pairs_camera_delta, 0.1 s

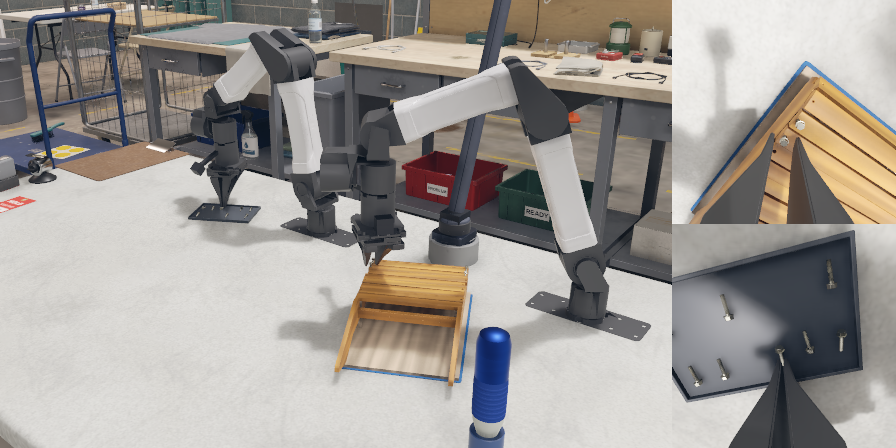R -272 -50 1711, 2 92 38, -97 -7 22, 1. L 62 62 1255, 1 93 38, 98 -9 18, 16. Camera 618, -2 -92 -38

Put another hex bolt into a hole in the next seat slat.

R: position x=+1 y=+0 z=-2 rotation rx=-0.3 ry=+0.1 rz=-0.4 grip=-1 | L: position x=+0 y=+0 z=+0
